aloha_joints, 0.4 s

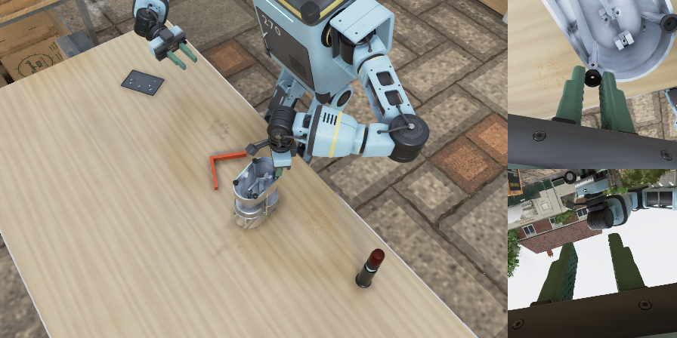R joints 74 51 -61 110 -37 46 114, 418 -61 369, -12 99 -12, -99 -11 7, 32. L joints 91 72 -80 125 84 -89 21, 375 337 221, 1 0 -100, -51 -86 0, 16. Torso joints 481. Base. Camera 878 887 1327, -33 -44 -83, -80 60 0
[1.597, 1.264, -1.388, 2.174, 1.468, -1.558, 0.371, 0.15, 1.295, 0.883, -1.067, 1.927, -0.641, 0.811, 1.991, 0.29, 0.481, 0.000, 0.000, 0.000]

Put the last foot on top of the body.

[1.553, 1.257, -1.408, 2.163, 1.422, -1.516, 0.379, 0.00, 1.295, 0.883, -1.067, 1.928, -0.641, 0.811, 1.991, 0.29, 0.481, 0.000, 0.000, 0.000]
